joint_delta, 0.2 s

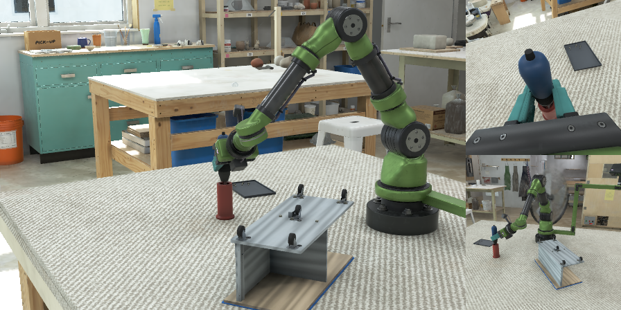R joints 9 27 -4 115 -91 72 -65, 341 -267 140, -13 -84 -53, -99 15 0, 32. Camera 1087 1149 540, -46 -85 -23, -88 48 -2

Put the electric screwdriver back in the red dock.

R500513500502496492519468
